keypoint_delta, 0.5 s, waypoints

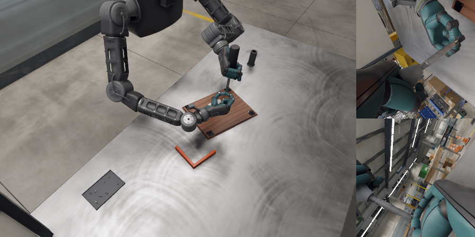R 220 777 811, 42 -24 88, 90 -2 -43, 0, tips 18 39 106, 20 51 108, 7 45 63, -10 43 56. L 270 651 777, 90 23 -38, 44 -33 84, 0, tips 37 -62 104, 20 -35 73, 6 -34 72, -9 -30 68. Base. Camera 962, 0 76 65, 100 0 0

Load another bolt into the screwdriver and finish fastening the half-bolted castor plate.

R500500500t501504497i501496497m500500500r500499500 L500504501499502499499502499t498488492i502493479m500492479r500488478
